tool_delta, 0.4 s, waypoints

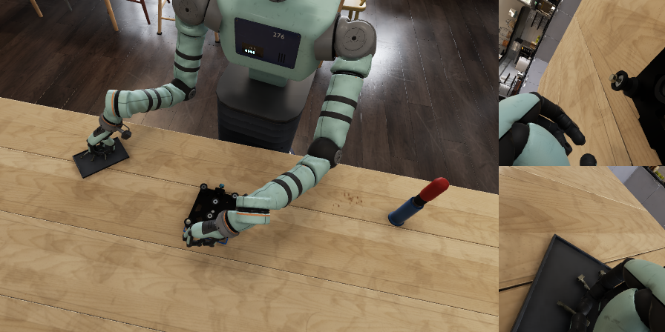R -409 793 535, 4 99 -11, -95 0 -30, 0, tips 15 34 89, 16 45 91, 6 37 54. L -75 736 228, -17 95 -26, 98 18 2, 5, tips 14 -27 90, 15 -53 91, 5 -36 62. Base. Camera 1554, 6 84 54, 100 -7 0

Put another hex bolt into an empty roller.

R502500484t500502498i500498498m500500500 L500500500500500500501t500500500i500500500m499500500 B500500500
